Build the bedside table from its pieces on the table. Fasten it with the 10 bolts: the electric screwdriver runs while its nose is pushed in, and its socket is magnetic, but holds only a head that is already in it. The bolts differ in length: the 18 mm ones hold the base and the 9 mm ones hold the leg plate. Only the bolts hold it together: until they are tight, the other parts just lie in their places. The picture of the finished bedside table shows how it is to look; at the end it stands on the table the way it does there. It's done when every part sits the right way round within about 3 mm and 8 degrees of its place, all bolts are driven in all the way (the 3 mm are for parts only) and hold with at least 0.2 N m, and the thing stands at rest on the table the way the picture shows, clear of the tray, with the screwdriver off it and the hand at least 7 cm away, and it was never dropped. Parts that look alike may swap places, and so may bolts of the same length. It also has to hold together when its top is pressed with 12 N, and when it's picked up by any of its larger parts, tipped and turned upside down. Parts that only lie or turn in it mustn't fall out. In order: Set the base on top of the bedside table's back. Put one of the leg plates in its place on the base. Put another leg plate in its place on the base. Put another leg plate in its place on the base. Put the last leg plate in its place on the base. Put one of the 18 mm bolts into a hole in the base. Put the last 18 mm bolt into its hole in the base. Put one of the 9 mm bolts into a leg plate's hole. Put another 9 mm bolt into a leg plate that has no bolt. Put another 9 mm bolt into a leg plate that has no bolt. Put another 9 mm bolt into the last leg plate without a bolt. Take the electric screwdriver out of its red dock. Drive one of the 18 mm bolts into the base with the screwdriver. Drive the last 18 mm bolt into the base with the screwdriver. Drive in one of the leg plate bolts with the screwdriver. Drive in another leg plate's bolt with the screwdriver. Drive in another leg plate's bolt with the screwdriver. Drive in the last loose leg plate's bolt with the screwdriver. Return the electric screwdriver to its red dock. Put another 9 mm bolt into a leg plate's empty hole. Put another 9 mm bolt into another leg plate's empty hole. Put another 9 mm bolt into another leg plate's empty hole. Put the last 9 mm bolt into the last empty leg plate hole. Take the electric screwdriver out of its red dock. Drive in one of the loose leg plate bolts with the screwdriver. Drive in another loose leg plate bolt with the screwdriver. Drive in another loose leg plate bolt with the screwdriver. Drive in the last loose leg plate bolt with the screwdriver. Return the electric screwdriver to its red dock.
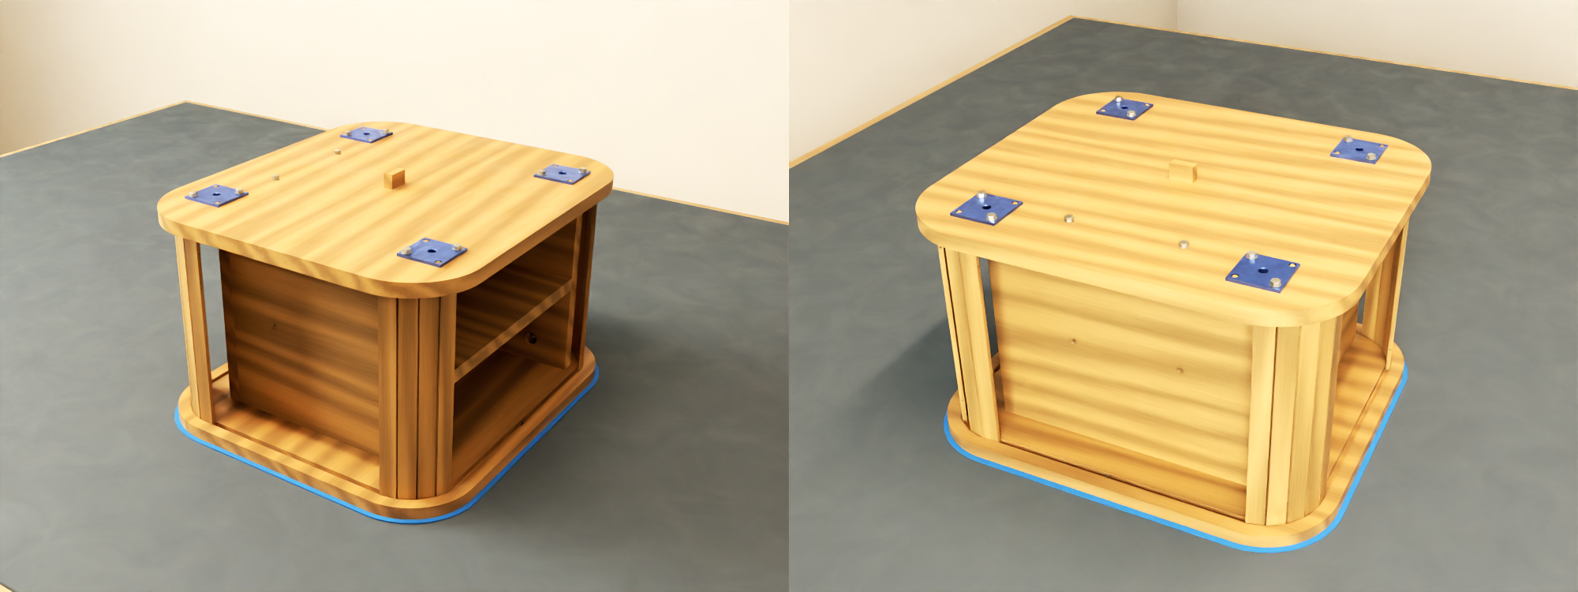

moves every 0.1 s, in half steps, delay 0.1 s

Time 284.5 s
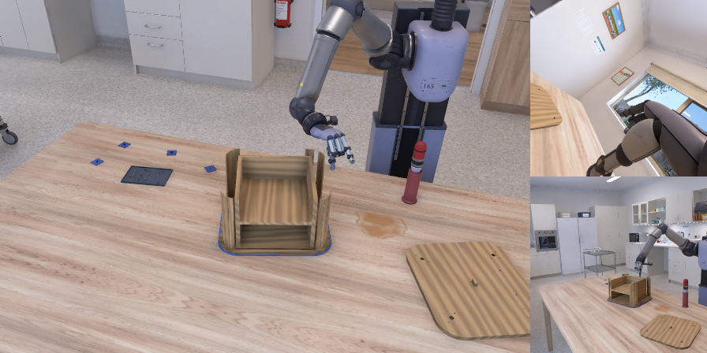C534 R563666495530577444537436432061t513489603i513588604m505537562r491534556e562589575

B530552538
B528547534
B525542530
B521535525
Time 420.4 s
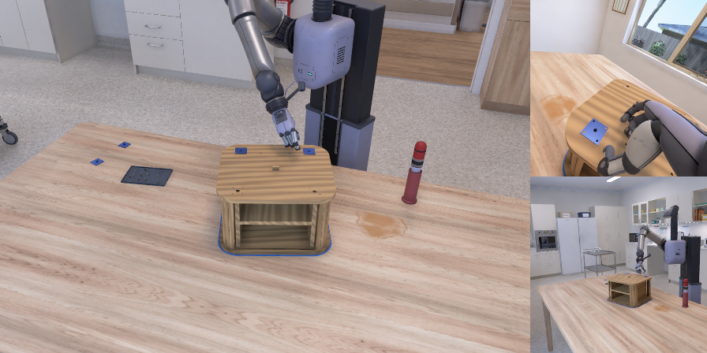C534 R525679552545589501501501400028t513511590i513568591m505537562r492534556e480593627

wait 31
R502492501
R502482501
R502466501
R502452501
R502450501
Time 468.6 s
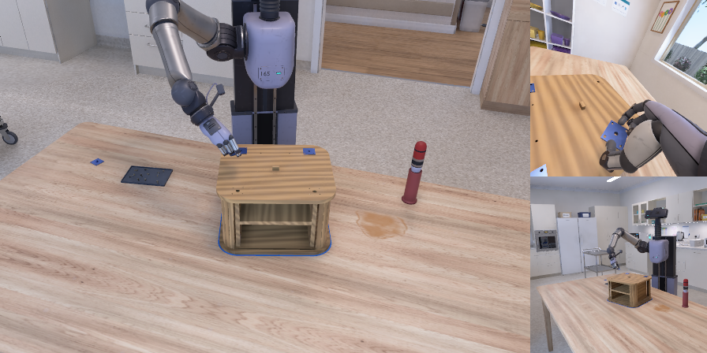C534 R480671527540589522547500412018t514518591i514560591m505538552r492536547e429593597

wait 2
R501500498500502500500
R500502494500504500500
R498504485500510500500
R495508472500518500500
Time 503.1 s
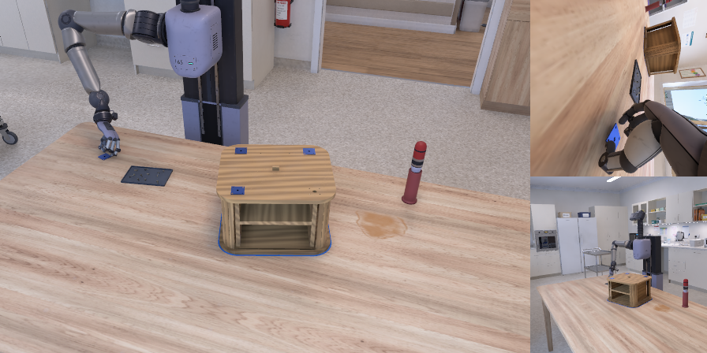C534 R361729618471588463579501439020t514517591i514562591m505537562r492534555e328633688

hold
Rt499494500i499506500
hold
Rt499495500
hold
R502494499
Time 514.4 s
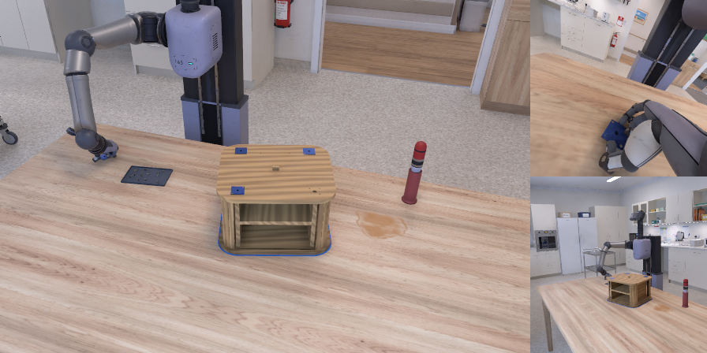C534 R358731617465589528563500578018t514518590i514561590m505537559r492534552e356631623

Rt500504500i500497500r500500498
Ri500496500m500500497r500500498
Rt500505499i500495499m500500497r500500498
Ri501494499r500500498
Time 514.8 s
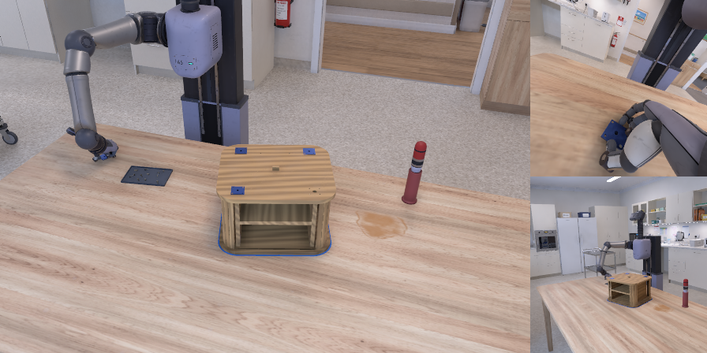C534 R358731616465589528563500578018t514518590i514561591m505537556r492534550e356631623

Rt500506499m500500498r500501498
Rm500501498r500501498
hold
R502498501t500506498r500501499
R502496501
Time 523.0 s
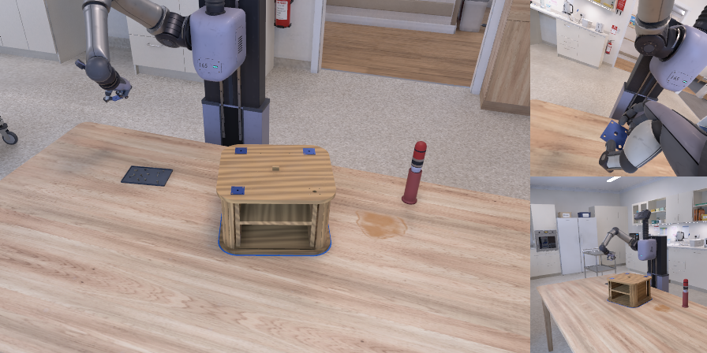C534 R386671607465589528563500578018t514518591i514560591m505538553r492536547e385591634

B500560500
B500563500
Rt500506498 B500566500
B501568500
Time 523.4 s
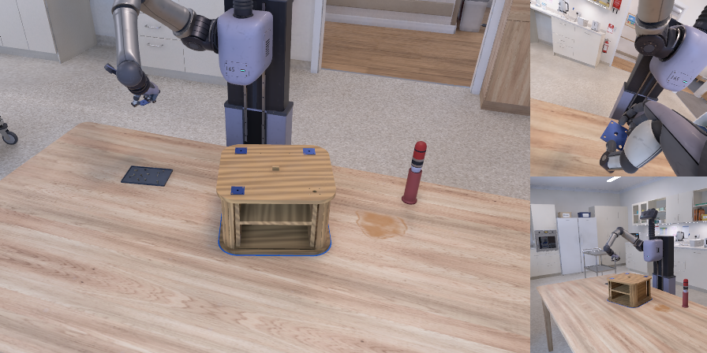C534 R411671599465589528563500578018t513518591i514560591m505538553r492536547e411591625

B501571500
B501573500
B500574500
B500575500
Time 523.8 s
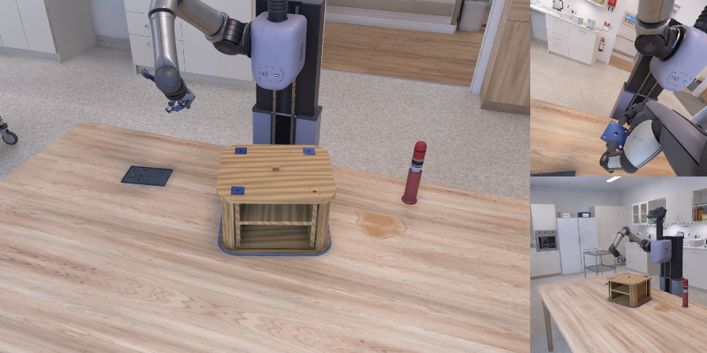C534 R440671589464589528563500578018t513518591i514560591m505538553r492536547e440591615

B500575500
B501575500
B501574500
B501573500
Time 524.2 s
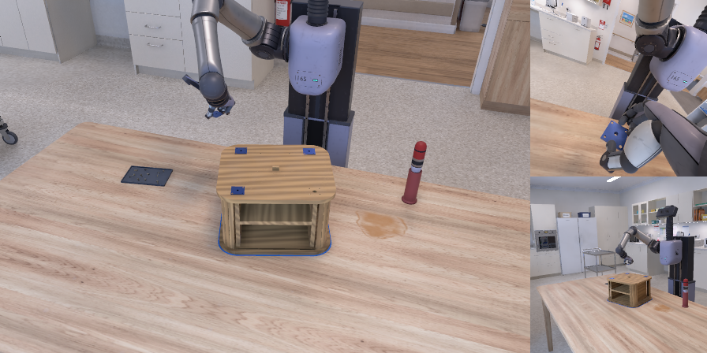C534 R470671579464589528563500578018t513518591i514560591m505538553r492536547e470591605

B500571500
B500569500
B500566500
B501563500
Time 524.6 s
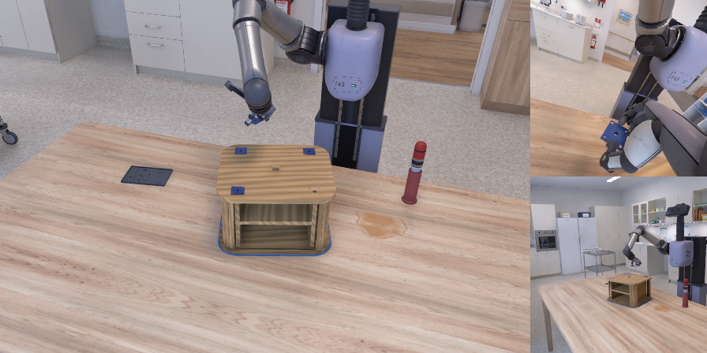C534 R499670570464589528563500578018t513518591i514560591m505538553r492536547e499591596

B501560500
B500557500
B500552500
B500547500
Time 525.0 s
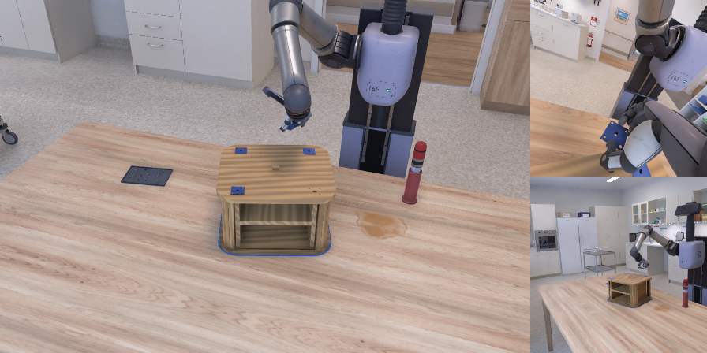C534 R523671561464589528563500578018t513518591i514560591m505538553r492536547e522591588

B500543500
Rt501506498 B500538500
B501532500
B501527500
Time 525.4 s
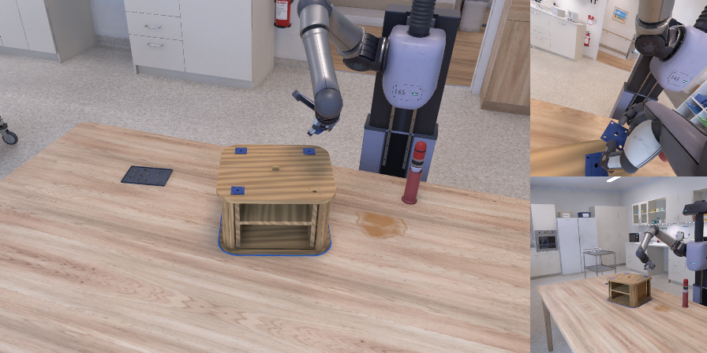C534 R540670556464589528563500578018t514518591i514560591m505538553r492536547e538591583

B500521500
B500515500
B500509500
hold
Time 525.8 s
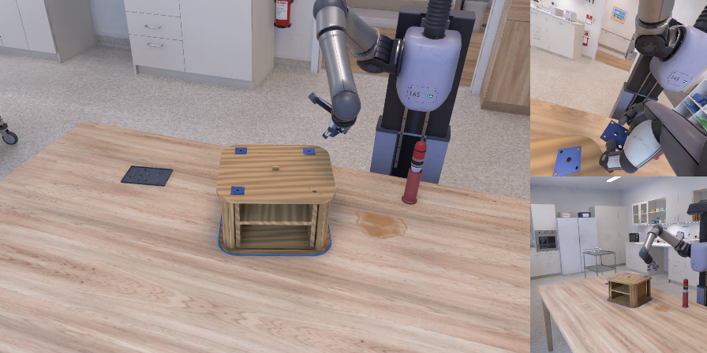C534 R548670553464589528563500578018t514518591i514560591m505538553r492536547e544591580

Rt500506498
hold
hold
hold
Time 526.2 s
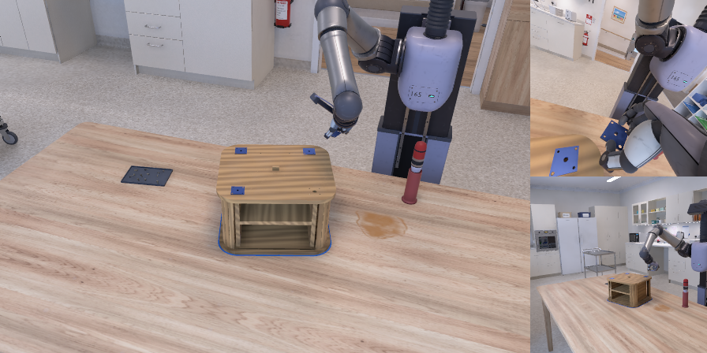C534 R548671553465589528563500578018t514518591i514560591m505538553r492536547e544591580

hold
hold
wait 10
R502498499500502500500
R501498496500506500500
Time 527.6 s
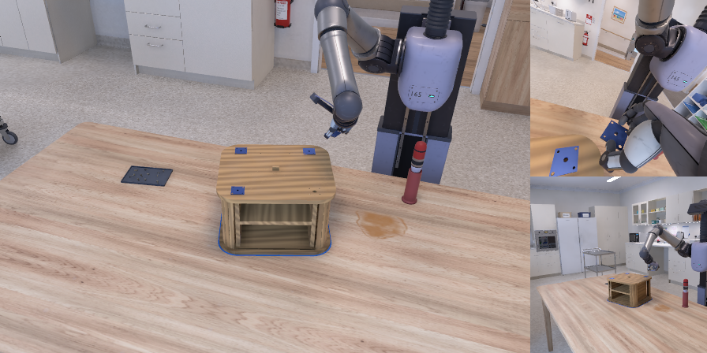C534 R548671553465589528563500578018t514518591i514560591m505538553r492536547e544591580

R498498491500514500500
R496500484500524500500
R494500478500536500500
R490502468500546500500
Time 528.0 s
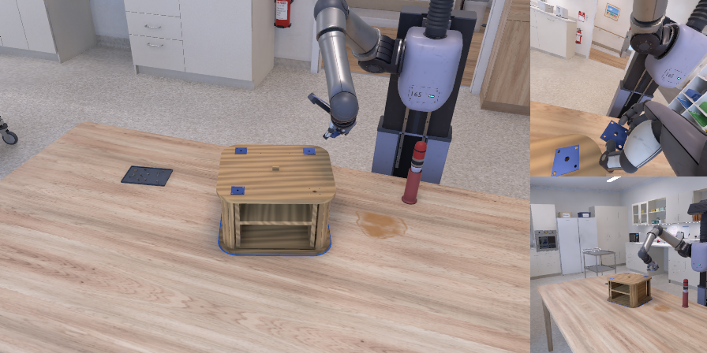C534 R547671551469589533573500568018t514518591i514560591m505538553r492536547e544593580

R487502463500554500500
R486500461500560500500
R486500461500562500500
R486500461499564502500
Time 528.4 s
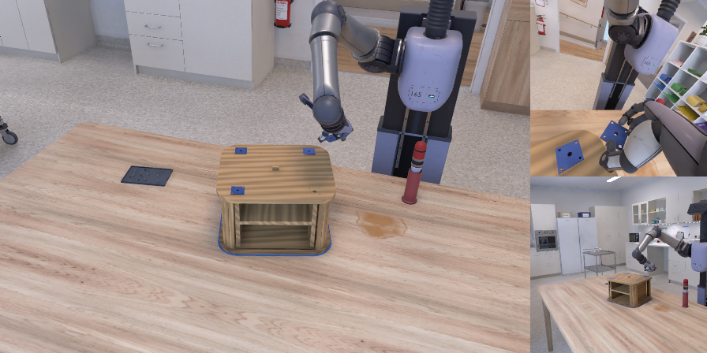C534 R546671545479589540589500546018t514518591i514560591m505538553r492536547e542597578

R487502459499564502500
R487502459499564502500
R487502459500564500500
R486502461498564499500
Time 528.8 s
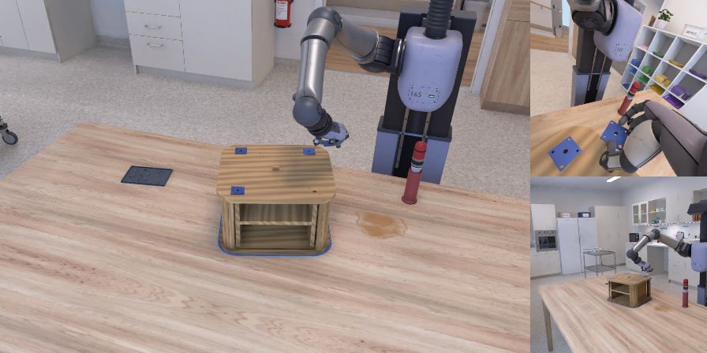C534 R543672538496589545600501508018t514518591i514560591m505538553r492536547e539601577

R486500461500564500500
R486500463500564500500
R486500463500564500500
R486500461498566499500
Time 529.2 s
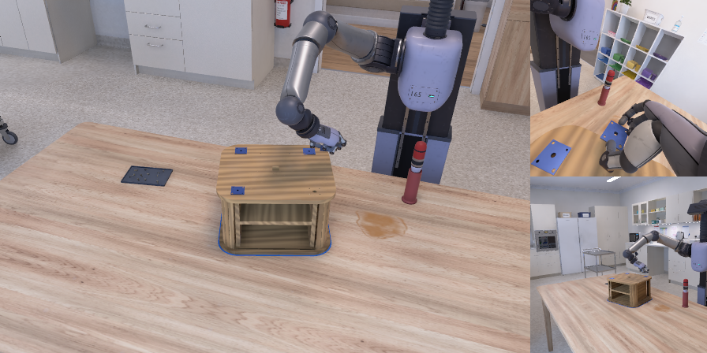C534 R542672533510589545597501478018t514518591i514560591m505538553r492536547e537603579

R486500461498566499500
R486500461500566500500
R487500463500564500500
R487502463500564500500
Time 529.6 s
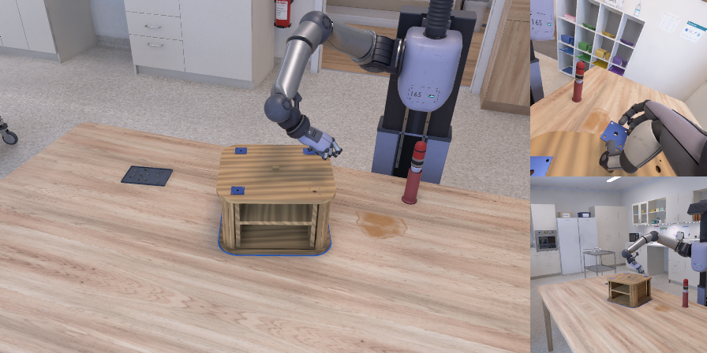C534 R540672526525589538583500445018t514518591i514560591m505538553r492536547e534603582

R487502465499564502500
R487502465498562501500
R488500468498556501500t499506498
R489500472498550499500
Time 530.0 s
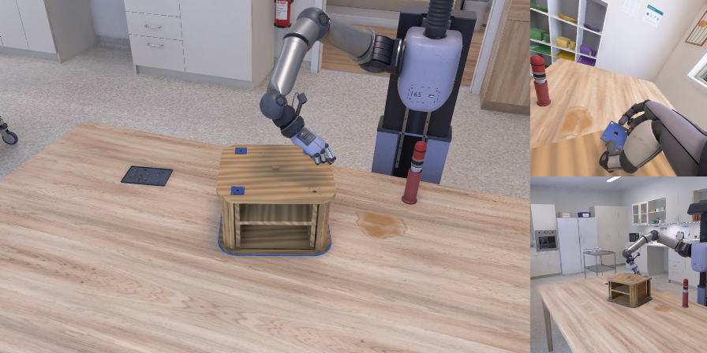C534 R538673520536589528560501420018t514518591i514560591m505538553r492536547e533602586

R491498479500538500500
R494500486500528500500t500506498
R498500491500516500500
hold
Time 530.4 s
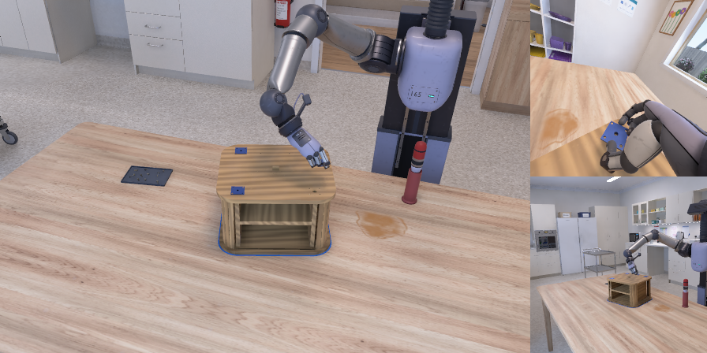C534 R537673517540589520545500410018t513518591i514560591m505538553r492536547e532601588

R502498499t501506498
hold
hold
hold
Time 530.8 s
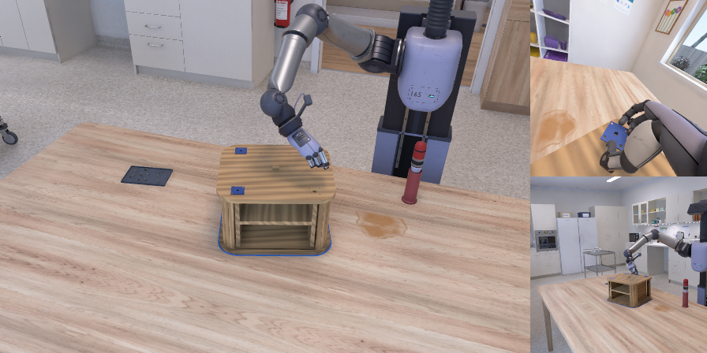C534 R537673517541589520544500410018t513518591i514560591m505538553r492536547e532601588

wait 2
R502498501500502500500
R502500501500506500500
R500500500500512500500
R501500498500520500500
R501500498500530500500
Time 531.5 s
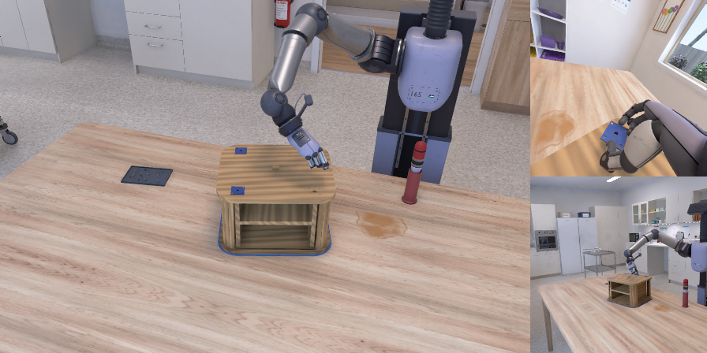C534 R537673516542589518539500408018t513518591i514560591m505538553r492536547e532600589

R499502498500542500500
R499504498499552502500
R496504499499558502500
R496502499500562500500i501495499
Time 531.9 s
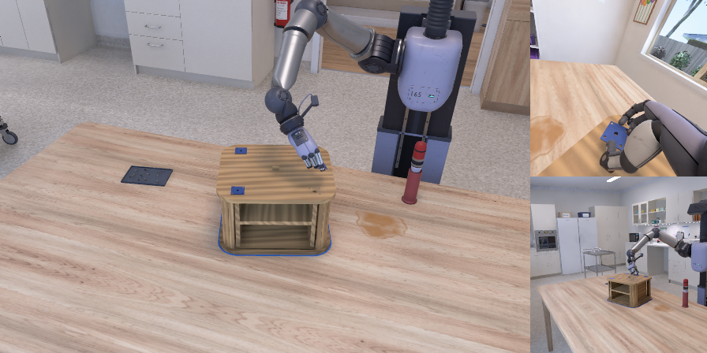C534 R536674515545589505511500401018t513518591i514560591m505538553r492536547e532596594

R496504499500564500500
R497504497500564500500
R497506497500564500500i501494498
R497504497500564500500
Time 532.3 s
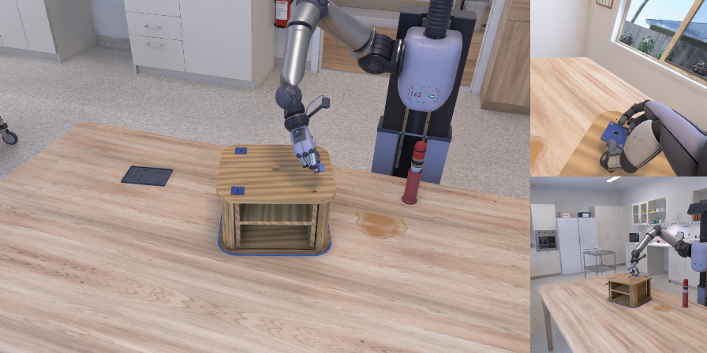C534 R535675514545589491480500402018t513518591i514560591m505538553r492536547e534592599

R499504498500564500500
R499504498499564502500
R499506498501564502500
R499506496499564502500
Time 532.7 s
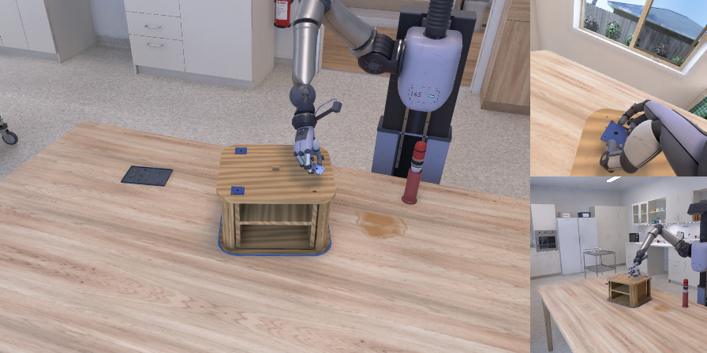C534 R534676513538589475444500417018t513518591i514560591m505538553r492536547e536589600

R499506496500564500500e512492487
R501506496500564500500
R499506496500564500500
R501506496500564500500
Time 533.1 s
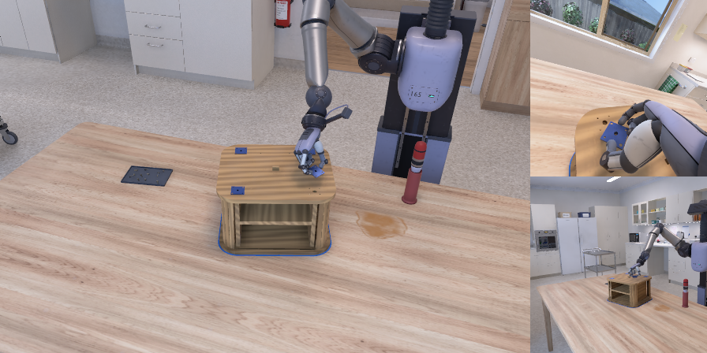C534 R533677512529589465422500438018t513518591i514560591m505538553r492536547e538588598

R502506494500564500500e526494453
R500506494502564501500
R500504494501564502500
R500504494501560502500
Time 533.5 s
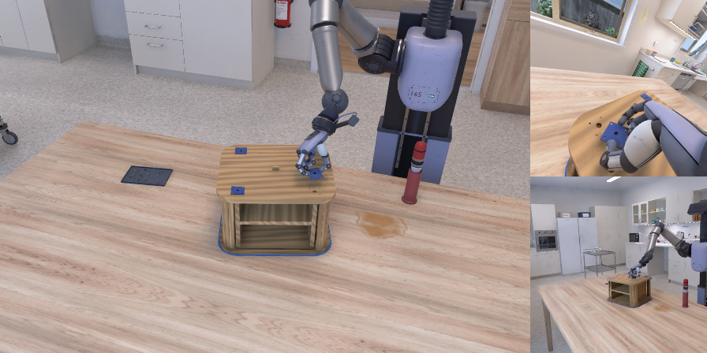C534 R532678511515589457405501469018t513518591i514560591m505538553r492536547e543586590

R502504494499552502500
R504502495500544500500
R503502497500532500500e514506473
R502500499500522500500
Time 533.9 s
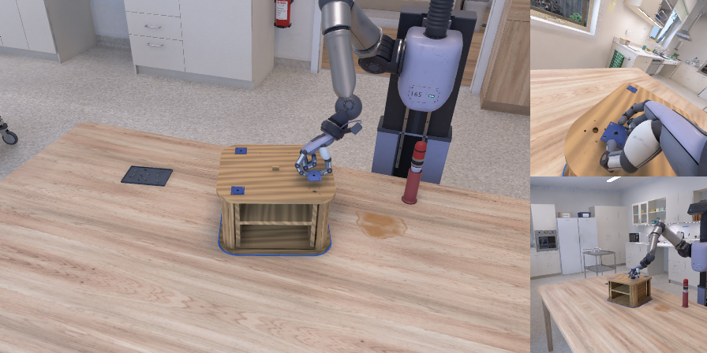C534 R532679510503589455400500494018t513518591i514560591m505538553r492536547e548586583

hold
hold
hold
hold
